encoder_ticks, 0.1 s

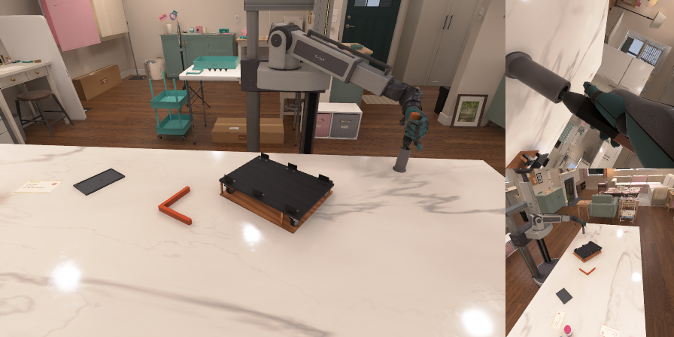R joints -61 72 123 -78 -70 20, 529 426 155, 59 -75 -29, 77 63 -8, 0, tips 65 96 79, 21 41 86, 5 33 79, -11 31 73, -28 39 72. Torso joints 685. Base. Camera 1474 -27 573, -85 -8 -52, -9 100 -1
1358,2868,123,1158,1247,2276,0,65,96,79,21,41,86,5,33,79,-11,31,73,-28,39,72,685,0,0,2048

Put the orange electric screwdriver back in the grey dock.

1359,2868,122,1161,1249,2276,0,64,95,80,21,39,81,5,33,71,-11,31,68,-28,38,69,685,0,0,2048
